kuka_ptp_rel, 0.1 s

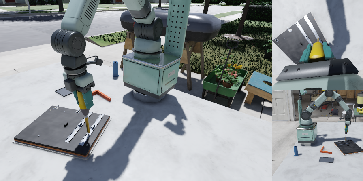R joints -4 41 3 100 -3 46 4, 469 24 179, -13 -1 -99, -8 100 0, 38. Camera 778 489 527, -70 -53 -48, -61 79 3

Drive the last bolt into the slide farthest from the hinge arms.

PTP_REL {A1 -0.01, A2 0.05, A3 -0.01, A4 0.02, A5 0.01, A6 -0.07, A7 0.00}
GRIP(29.6)
